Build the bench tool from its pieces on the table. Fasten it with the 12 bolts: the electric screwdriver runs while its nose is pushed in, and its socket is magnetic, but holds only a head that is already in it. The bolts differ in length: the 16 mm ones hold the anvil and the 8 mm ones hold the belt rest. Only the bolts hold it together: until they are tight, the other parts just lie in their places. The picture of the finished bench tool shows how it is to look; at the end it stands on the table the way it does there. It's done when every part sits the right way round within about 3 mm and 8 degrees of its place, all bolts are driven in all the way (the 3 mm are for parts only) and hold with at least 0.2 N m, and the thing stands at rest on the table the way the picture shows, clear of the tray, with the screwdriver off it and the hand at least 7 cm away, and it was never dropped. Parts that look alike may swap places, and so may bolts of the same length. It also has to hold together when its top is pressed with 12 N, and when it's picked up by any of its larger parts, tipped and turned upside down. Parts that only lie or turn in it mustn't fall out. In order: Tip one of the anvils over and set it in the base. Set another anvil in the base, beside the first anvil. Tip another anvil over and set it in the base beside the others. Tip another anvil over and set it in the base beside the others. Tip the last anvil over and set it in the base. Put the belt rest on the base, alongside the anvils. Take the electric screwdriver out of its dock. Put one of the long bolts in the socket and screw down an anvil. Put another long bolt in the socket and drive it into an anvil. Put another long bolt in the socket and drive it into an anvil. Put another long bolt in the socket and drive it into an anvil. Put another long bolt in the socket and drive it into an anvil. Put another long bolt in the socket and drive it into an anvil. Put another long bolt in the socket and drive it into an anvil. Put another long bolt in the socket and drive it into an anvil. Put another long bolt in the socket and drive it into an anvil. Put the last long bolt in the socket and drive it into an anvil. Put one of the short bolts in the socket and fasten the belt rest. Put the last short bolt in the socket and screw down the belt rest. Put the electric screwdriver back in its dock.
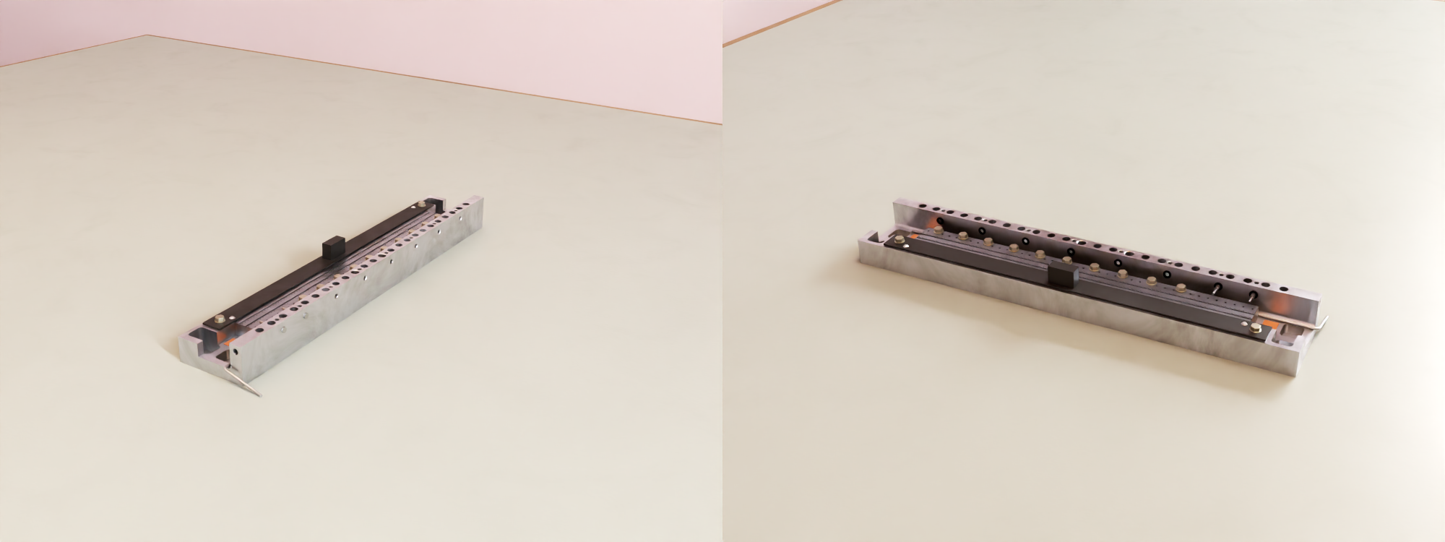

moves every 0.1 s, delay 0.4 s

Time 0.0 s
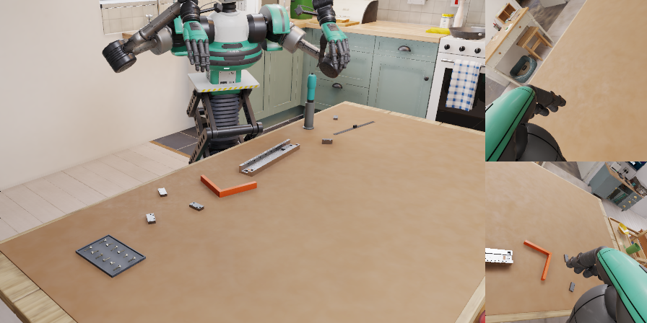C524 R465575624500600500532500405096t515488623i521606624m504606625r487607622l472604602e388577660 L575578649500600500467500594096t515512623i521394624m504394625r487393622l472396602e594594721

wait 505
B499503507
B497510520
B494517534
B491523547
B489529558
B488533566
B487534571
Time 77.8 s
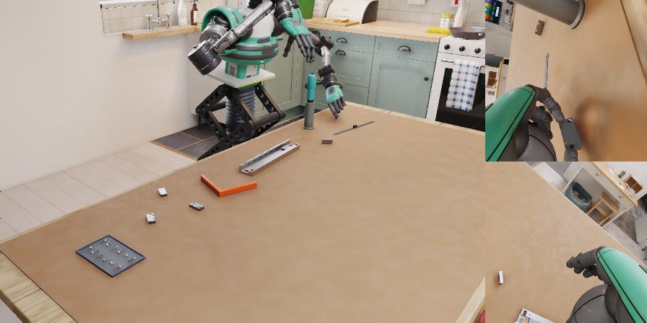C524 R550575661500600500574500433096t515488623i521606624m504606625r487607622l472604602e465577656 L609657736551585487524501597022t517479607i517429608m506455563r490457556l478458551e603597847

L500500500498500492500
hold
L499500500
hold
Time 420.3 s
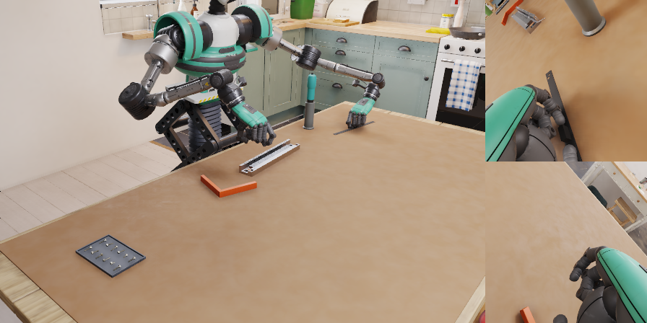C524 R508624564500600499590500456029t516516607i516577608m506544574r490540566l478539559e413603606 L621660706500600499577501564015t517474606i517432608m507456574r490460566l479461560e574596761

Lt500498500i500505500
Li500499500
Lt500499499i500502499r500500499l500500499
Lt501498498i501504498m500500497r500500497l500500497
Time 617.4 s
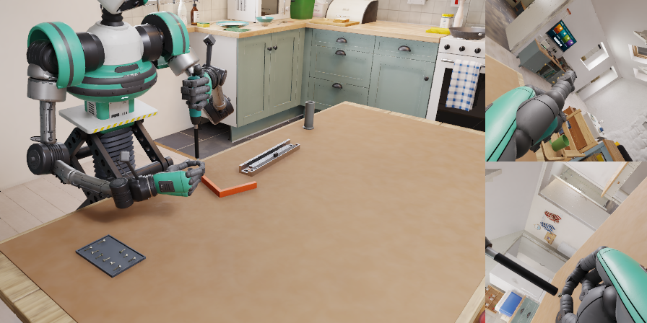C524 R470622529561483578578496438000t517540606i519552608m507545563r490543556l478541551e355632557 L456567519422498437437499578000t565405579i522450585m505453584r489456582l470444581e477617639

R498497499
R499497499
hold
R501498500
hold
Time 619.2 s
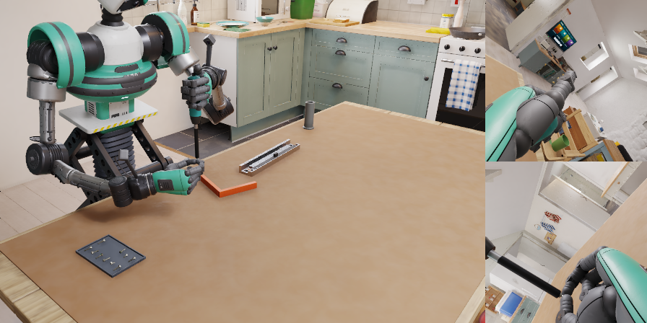C524 R470620529561483578578496438000t517540606i519552608m507545563r490543556l478541551e355632557 L456567519422498437437499578000t565405579i522450585m505453584r489456582l470444581e477617639

hold
hold
hold
hold
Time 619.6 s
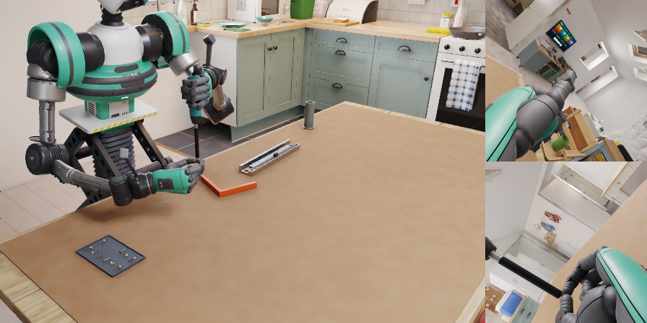C524 R470620529561483578578496438000t517540606i519552608m507545563r490543556l478541551e354632557 L456567519422499437437499578000t565405579i522450585m505453584r489456582l470444581e477617639

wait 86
R500499500t503513491i502489493
Rt501505497i501496498
Rt500499500i500501500
Rt500498500
Rt500498500i499502500
Rt500497500i499503500
Rt500496500i499507500m500500502r500499501l500499501
Rt500498500i499507500m500500504r500497503l501498503
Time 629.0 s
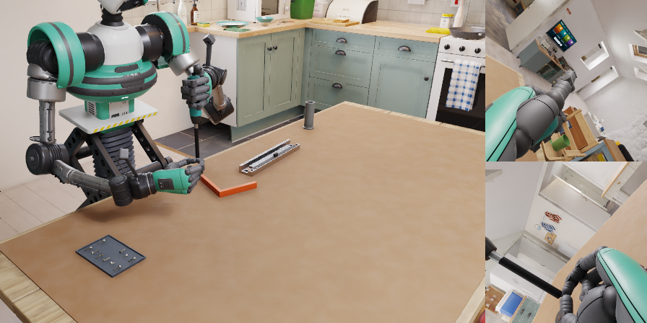C524 R470620529561483578578496438000t517539606i519552608m507545563r490543556l478541551e354632557 L456567519422499437437499578000t565405579i522450585m505453584r489456582l470444581e477617639

Rm500500506r500498506l501498505
Ri500500499m500500506
Rr500500503
Ri500498500r500500502l500500502
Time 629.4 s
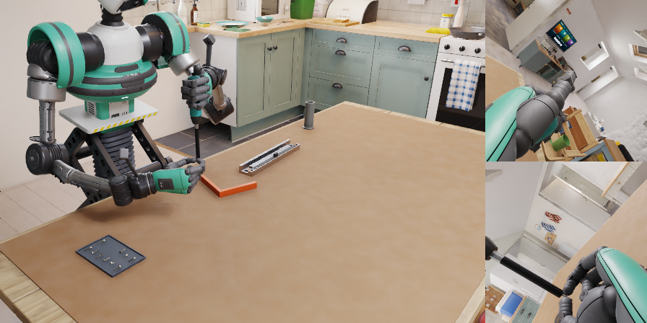C524 R470620529561483578578496438002t517535606i518559608m507545565r490541557l478540552e354632557 L456567519422499437437499578000t565405579i522450585m505453584r489456582l470444581e477617639

R499501500m500500502r500500502
R497502497r500500502l500500502
R494504493m500500502r500500502l500500502
R491506490r500500502
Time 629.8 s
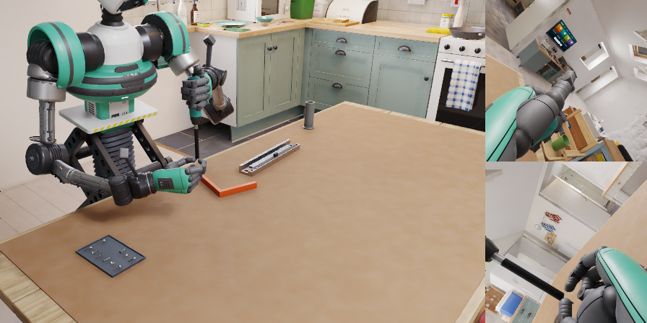C524 R470620529561483578578496438002t517535606i518559607m507544571r490540562l479539556e354632557 L456567519422498437437499578000t565405579i522450585m505453584r489456582l470444581e477617639

R490507488m500500501e495498494 L501499502
R490506489497500502500m500499501 L505501510e506499511
R490504490493500505500 L510504519
R488505488489500507500 L518507529
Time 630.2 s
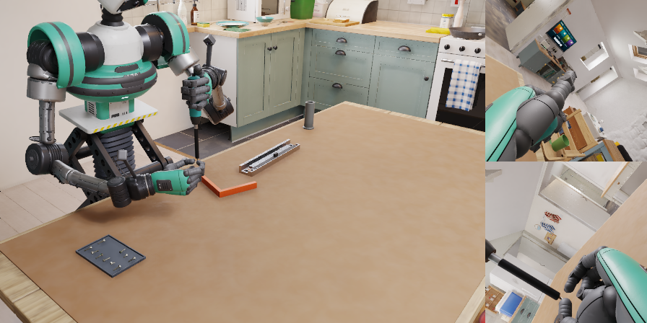C524 R468621527561483578578496438001t517535606i518559608m507544573r490540565l479539559e354632556 L456567520422498437437499578000t565405579i522450585m505453584r489456582l470444581e477617639

R485507484486501509500 L524509536
R484507482484501510500 L526510539
R483506483484500510500 L526509541
R484506483484500510500 L526509542
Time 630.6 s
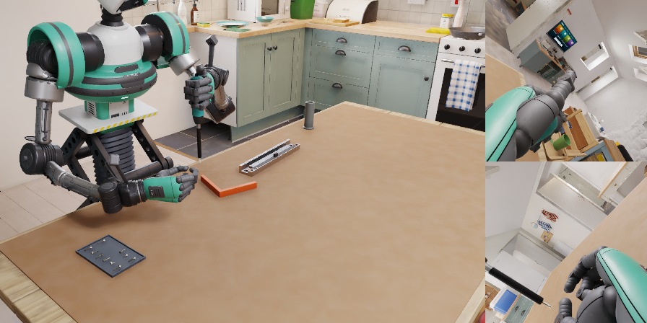C524 R464624522561492579579495438001t517535606i518559608m507543574r490540566l479539559e349630551 L459568525422498437437499578000t565405579i522450585m505453584r489456582l470444581e479618647

R485507483484500510500 L526510542
R485507482484500510500 L526510541
R485508481484501511500 L526509540
R484508481484501511500 L526508540
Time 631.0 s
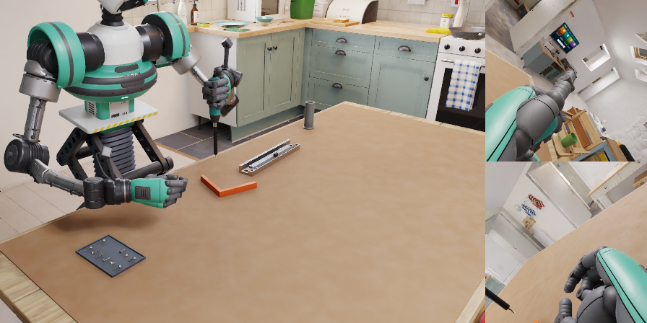C524 R457628514561519577579492439001t517535606i518559608m507543574r490540566l479539559e342625543 L471573542423498437437499577000t565404579i522450585m505453584r489456582l470444581e481616667

R484507482484500510500 L526509541
R484506483484500510500 L524510542i500501497
R484506483485500510500 L523510542500501500500
R484506483485500510500 L524510542
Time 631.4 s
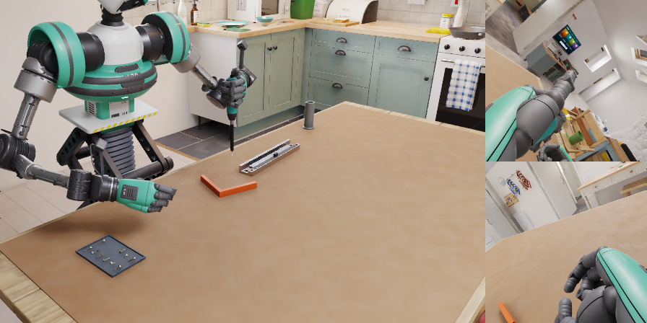C524 R450633506557546568580490440001t517535606i518559608m507543574r490540566l479539559e336619537 L482577560423498437437499577000t565404579i522450585m505453584r489456582l470444581e477615683

R484507483484501510500 L526511541
R485509484484501510500 L527511541i500501497
R485510485484500510500 L528510541
R485510484484500510500 L527510541
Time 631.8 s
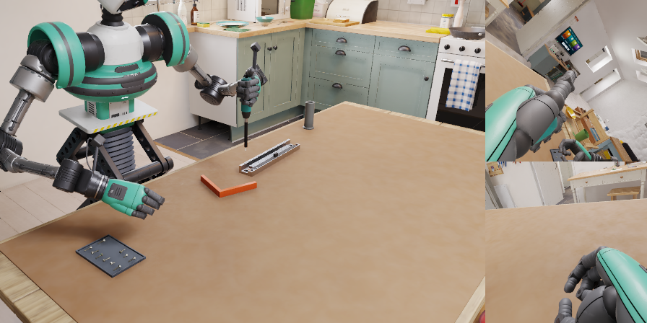C524 R443637497548568555581489443001t517535606i518559608m507543574r490540566l479539559e331613532 L492582578423498437437499577000t565404579i522450584m505453584r489456582l470444581e469616693

R486510482484500511500 L525510542500501500500
R485509483484501511500 L524509542
R485509483484501510500 L525508541
R484511483485500509500 L525509539
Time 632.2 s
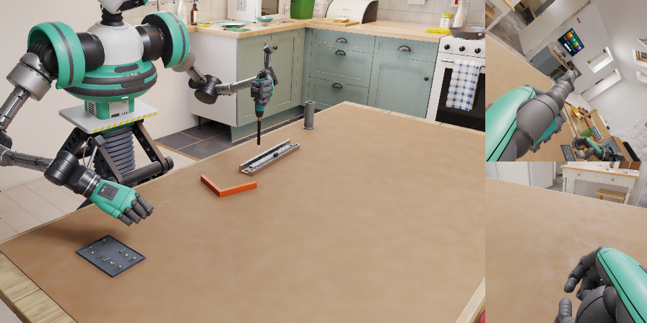C524 R435642488535588533583487445001t517535606i518559608m507543574r490540566l479539559e326607530 L505587598423498437437499577000t565404579i522450584m505453584r489456582l470444581e464616697

R485514483486500509500 L524510535
R489517487491500506500 L516514522e505496502
R494517491 L507517509
R497511495 L501512502
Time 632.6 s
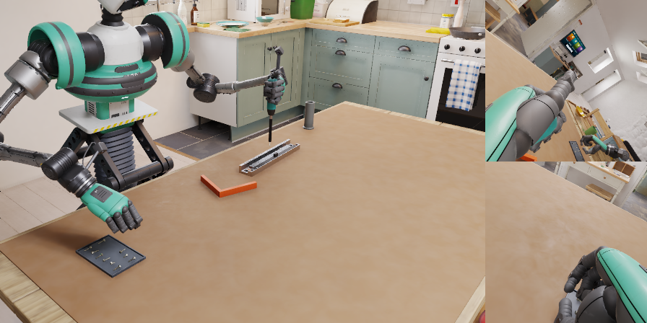C524 R428647480521597511584487448001t517535606i518559608m507543574r490540566l479539559e323603528 L516591615423498437437499578000t565404579i522451584m505453584r489456582l470444581e464615699

hold
hold
R499500501
hold
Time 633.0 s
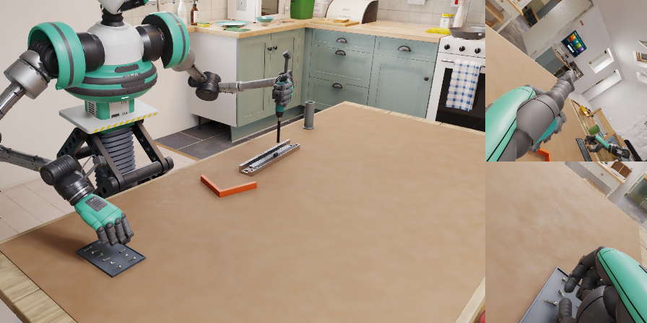C524 R425653475516599503585488449001t517535606i518559608m507543574r490540566l479539559e323603528 L520597621422497437437499578000t565404579i522451584m505453584r489457582l470444581e465614699

hold
hold
hold
hold
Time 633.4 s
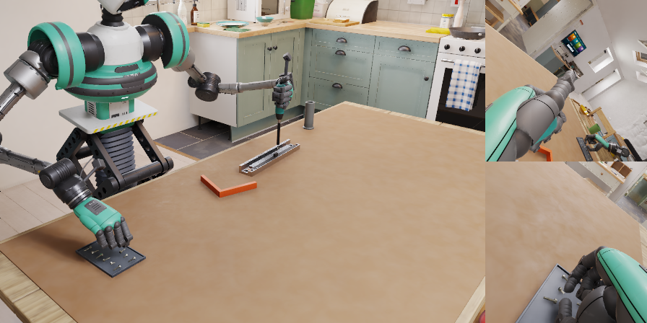C524 R424654475516599503585488449001t517535606i518559608m507543574r490540566l479539559e323603528 L520597621422497437437499578000t565404579i522451584m505453584r489457582l470444581e465614699

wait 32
L499501500
L499502500
L499503500
L499503500
L499503500
L499503501
L500503501
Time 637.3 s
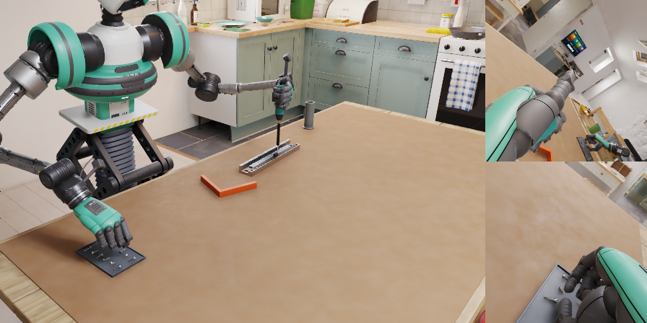C524 R424654475516599503585488449001t517535606i518559608m507543574r490540566l479539559e323603528 L520598621422497437437499578000t565404579i522451584m505453584r489457582l470444581e464615699

L500499500
hold
hold
hold
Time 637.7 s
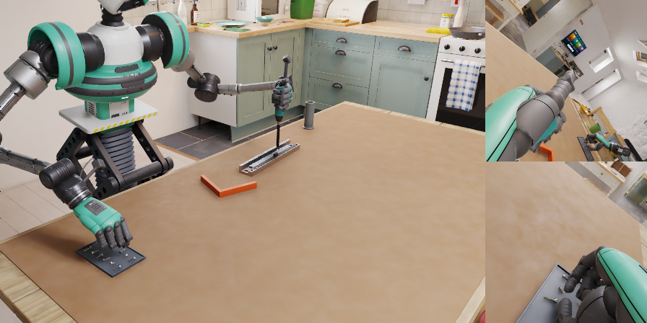C524 R424654475516599503585488449001t517535606i518559608m507543574r490540566l479539559e323603528 L520599621422498437437499578000t565404579i522451584m505453584r489457582l470444581e464615699

hold
hold
hold
hold
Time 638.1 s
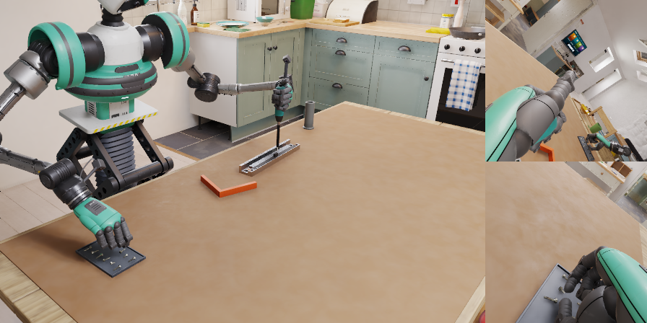C524 R424654475516599503585488449001t517535606i518559608m507543574r490540566l479539559e323603528 L520599621422497437437499578000t565404579i522451584m505453584r489457582l470444581e464615699

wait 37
L499500501
L499501501
L500502501
L500502500
L499502500
L499502500
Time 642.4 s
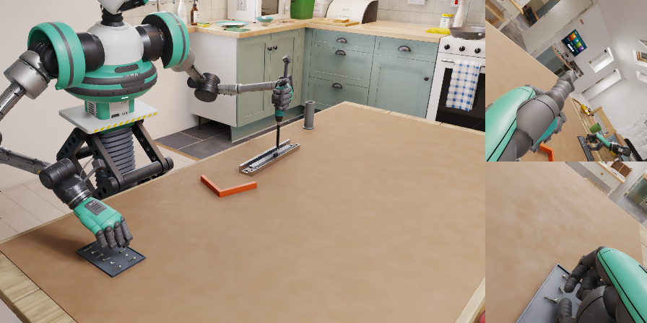C524 R424654475516599503585488449001t517535606i518559608m507543574r490540566l479539559e323603528 L520600622422497437437499578000t565404579i522451584m505453584r489457582l470444581e464615699

L500502500
L500502499
L500502500
L499501500
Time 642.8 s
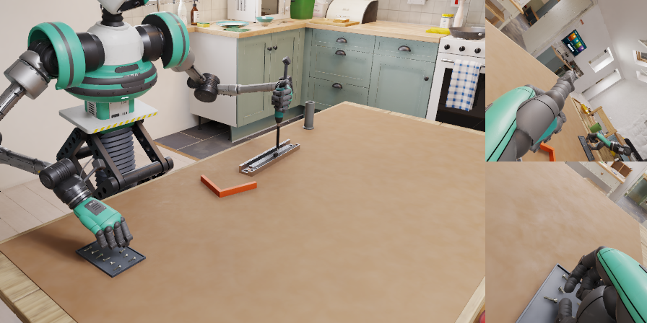C524 R424654475516599503585488449001t517535606i518559608m507543574r490540566l479539559e323603528 L520601622422497437437499578000t565404579i522451584m505453584r489457582l470444581e464615699

L500499500
L500499500
hold
hold
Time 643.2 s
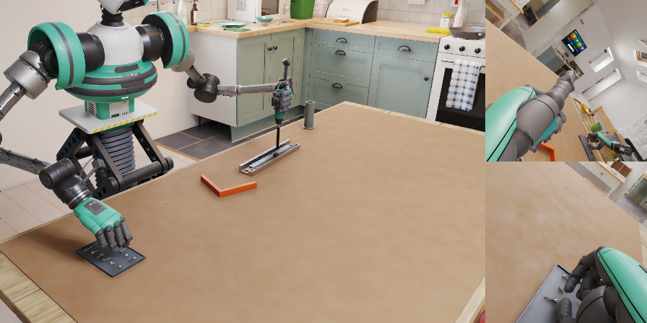C524 R424654475516599503585488449001t517535606i518559608m507543574r490540566l479539559e323603528 L520602622422498437437499578000t565404579i522451584m505453584r489457582l470444581e464615698

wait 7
L500501500
L500503500
L500504500
L500504500
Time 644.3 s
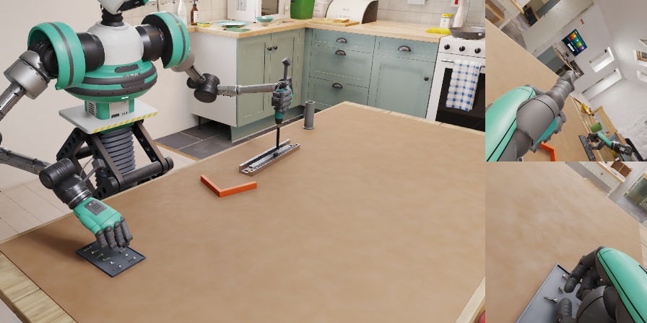C524 R424654475516599503585488449001t517535606i518559608m507543574r490540566l479539559e323603528 L520602622422498437437499578000t565404579i522451584m505453584r489457582l470444581e464615698

hold
L500503500
L500504500
hold
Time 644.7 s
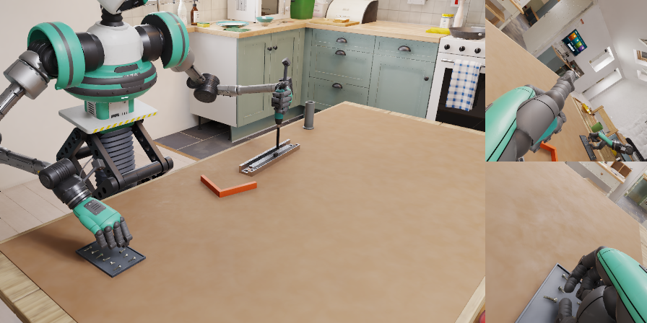C524 R424654475516599503585488449001t517535606i518559608m507543574r490540566l479539559e323603528 L520602621422498437437499578000t565404579i522451584m505453584r489457582l470444581e464615698

hold
hold
L501504500
hold
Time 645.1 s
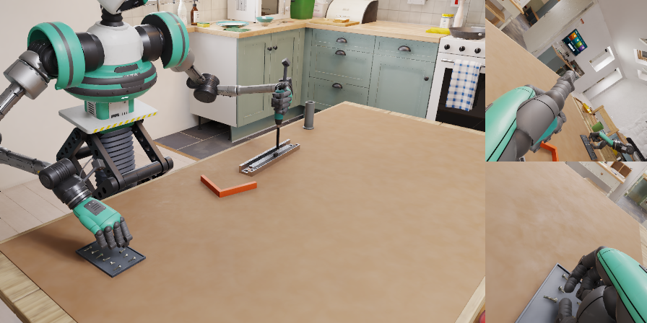C524 R424654475516599503585488449001t517535606i518559608m507543574r490540566l479539559e323603528 L519603621422499437437499578000t565404579i522451584m505453584r489457582l470444581e463616698

hold
L500504501
hold
hold
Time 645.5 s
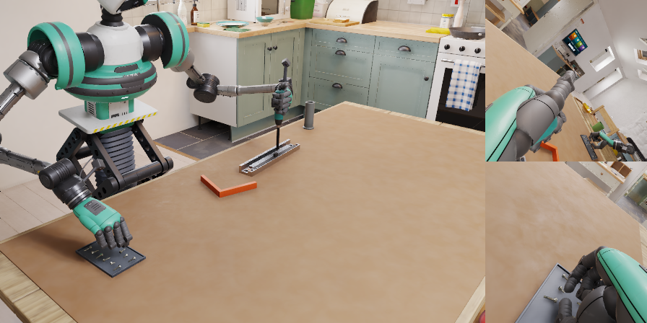C524 R424654475516599503585488449001t517535606i518559608m507543574r490540566l479539559e323603528 L520603621422499437437499578000t565404579i522451584m505453584r489457582l470444581e464616698

hold
L501504500
hold
hold
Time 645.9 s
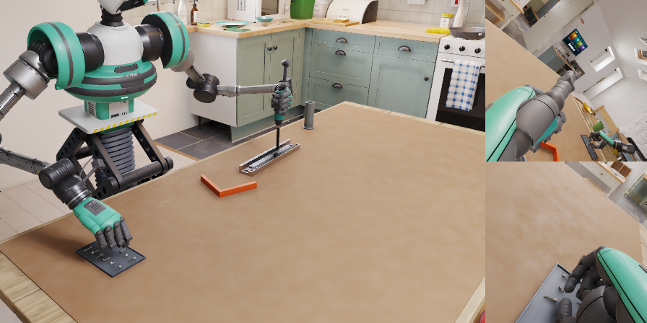C524 R424654475516599503585488449001t517535606i518559608m507543574r490540566l479539559e323603528 L519603622422499437437499578000t565404579i522451584m505453584r489457582l470444581e463616698

hold
L501504500
hold
hold
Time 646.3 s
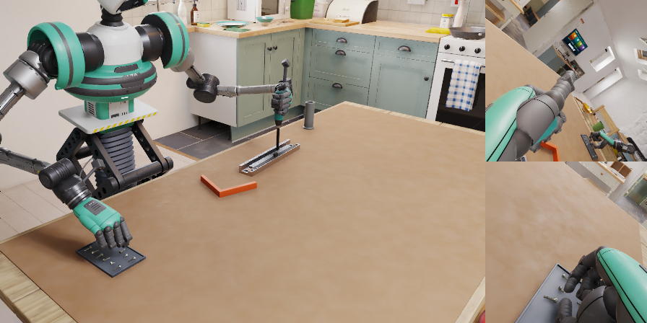C524 R424654475516599503585488449001t517535606i518559608m507543574r490540566l479539559e323603528 L519604622422499437437499578000t565404579i522451584m505453584r489457582l470444581e463616698

L500504500
hold
hold
L501504500
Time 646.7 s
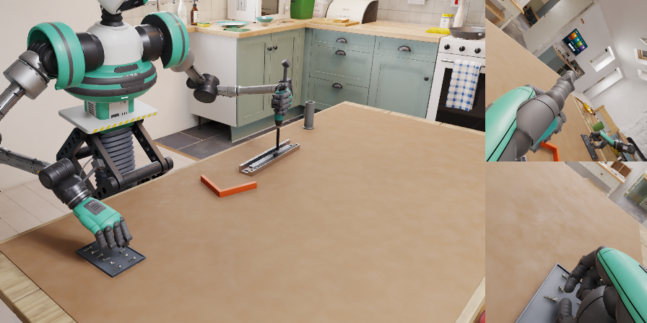C524 R424654475516599503585488449001t517535606i518559608m507543574r490540566l479539559e323603528 L520604621422499437437499578000t565404579i522451584m505453584r489457582l470444581e463616698

hold
hold
L501504501
hold
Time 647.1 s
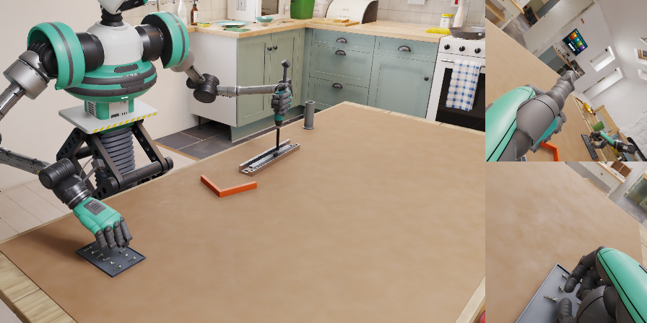C524 R424654475516599503585488449001t517535606i518559608m507543574r490540566l479539559e323603528 L519604621422499437437499578000t565405579i522451584m505453584r489457582l470444581e463616698

hold
L500504500
hold
L501504500
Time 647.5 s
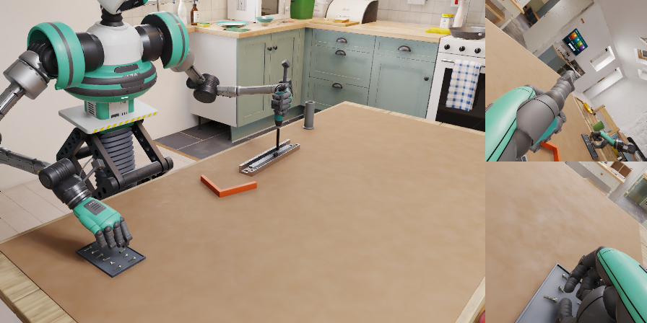C524 R424654475516599503585488449001t517535606i518559608m507543574r490540566l479539559e323603528 L520604622422499437437499578000t565405579i522451584m505453584r489457582l470444581e463616698

L501504500
hold
hold
L501504500
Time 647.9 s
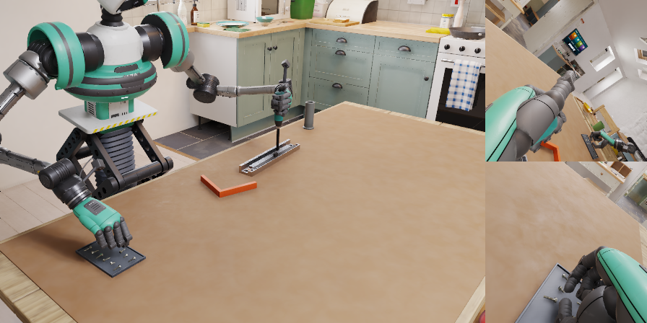C524 R424654475516599503585488449001t517535606i518559608m507543574r490540566l479539559e323603528 L519604621422499437437499578000t565405579i522451584m505453584r489457582l470444581e463616698

hold
hold
L500504501
hold
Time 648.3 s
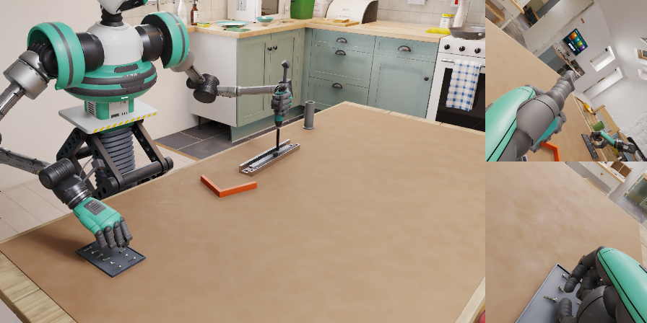C524 R424654475516599503585488449001t517535606i518559608m507543574r490540566l479539559e323603528 L520604621422499437437499578000t565405579i522451584m505453584r489457582l470444581e463616698

L501504500i500501496m500501496r500501497
Ll501501499
hold
hold
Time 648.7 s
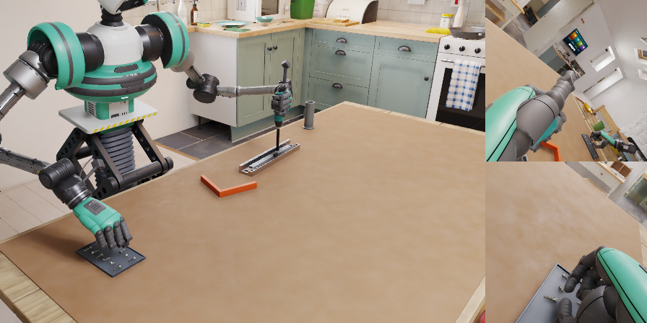C524 R424654475516599503585488449001t517535606i518559608m507543574r490540566l479539559e323603528 L520605622422499437437499578000t565405579i522449585m505452585r489455583l470444581e463616698

hold
hold
Le491531454
hold
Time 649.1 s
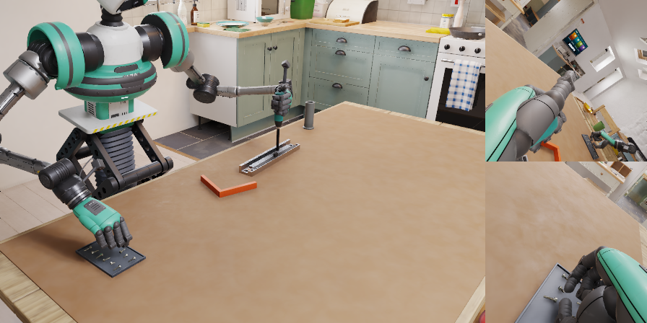C524 R424654475516599503585488449001t517535606i518559608m507543574r490540566l479539559e323603528 L520605621422499437437499578000t565405579i522450584m505453584r489457582l471445581e463616698

hold
Lr500500497l500501499
hold
hold
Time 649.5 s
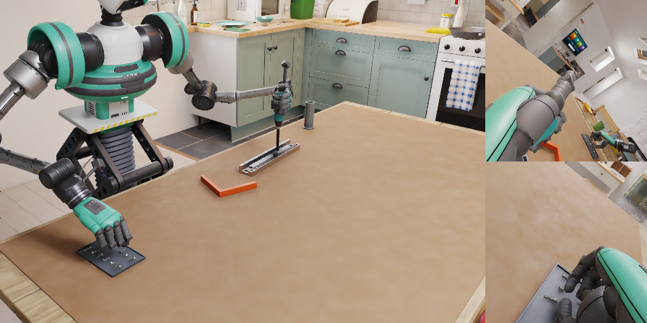C524 R424654475516599503585488449001t517535606i518559608m507543574r490540566l479539559e323603528 L520605621422499437437500578000t565405579i522451584m505453584r489457582l471445581e461624687

hold
hold
hold
hold
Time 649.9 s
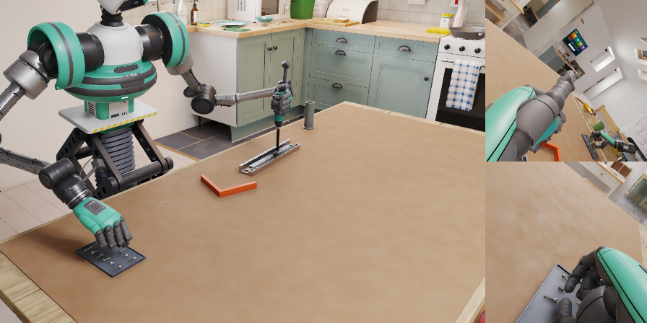C524 R424654475516599503585488449001t517535606i518559608m507543574r490540566l479539559e323603528 L519605621422499437437500578000t565405579i522451584m505453584r489457582l471446580e461623687

hold
hold
hold
hold
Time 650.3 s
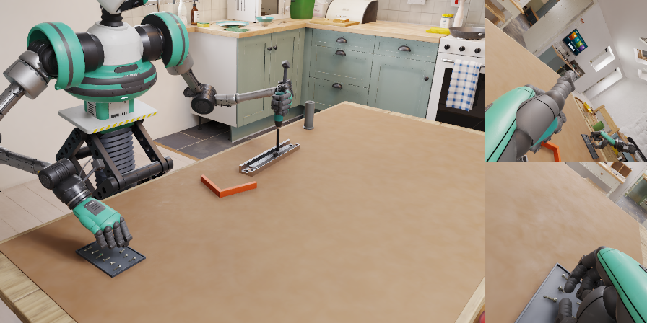C524 R424654475516599503585488449001t517535606i518559608m507543574r490540566l479539559e323603528 L519605621422499437437500578000t565405579i522451584m505453584r489457582l471446580e461623687

hold
hold
hold
hold
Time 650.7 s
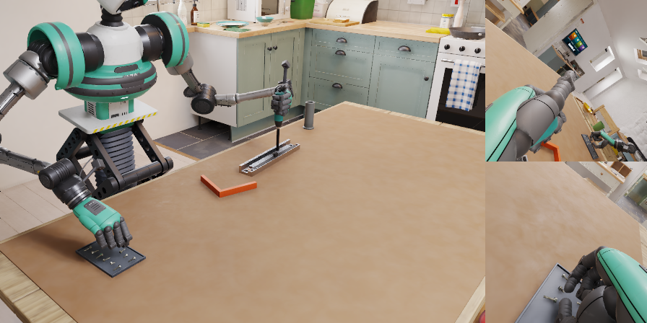C524 R424654475516599503585488449001t517535606i518559608m507543574r490540566l479539559e323603528 L519605621422499437437500578000t565405579i522451584m505453584r489457582l471446580e461623687

hold
hold
hold
hold
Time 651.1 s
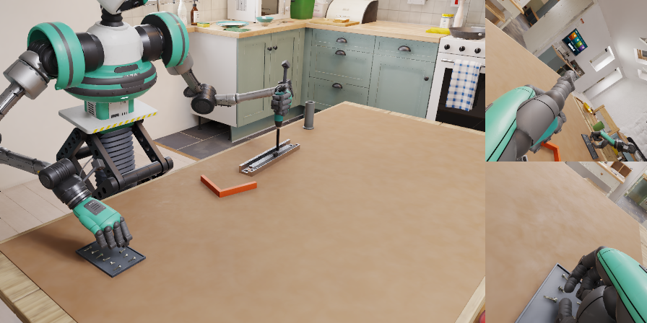C524 R424654475516599503585488449001t517535606i518559608m507543574r490540566l479539559e323603528 L519605621422499437437500578000t565405579i522451584m505453584r489457582l471446580e461623687

hold
hold
hold
hold
